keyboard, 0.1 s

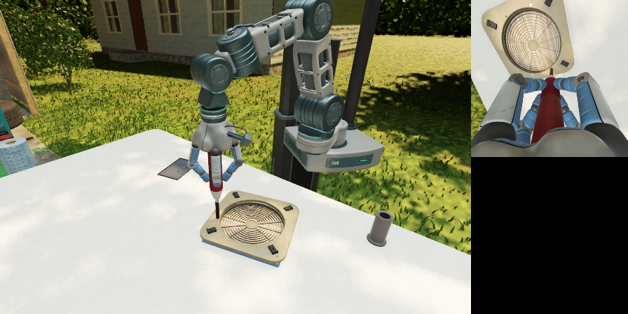R -50 349 557, 0 100 4, -100 0 -7, 27, tips 0 -20 156, 23 0 156, 0 25 156, -23 0 157. Base. Camera 523, 0 47 88, 100 0 0

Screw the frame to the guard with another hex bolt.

> s1 x15
